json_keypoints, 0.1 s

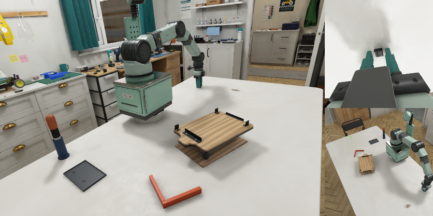R 38 581 18, 4 1 -100, 7 -100 0, 32. Camera 717 -763 517, -57 71 -41, 80 59 -8
{"arm": {"points": [33.9, 580.7, 138.0, 36.3, 607.4, 18.1, 40.1, 555.4, 18.0]}}

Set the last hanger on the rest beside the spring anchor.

{"arm": {"points": [35.3, 580.6, 136.0, 37.7, 607.3, 16.1, 41.5, 555.3, 15.9]}}
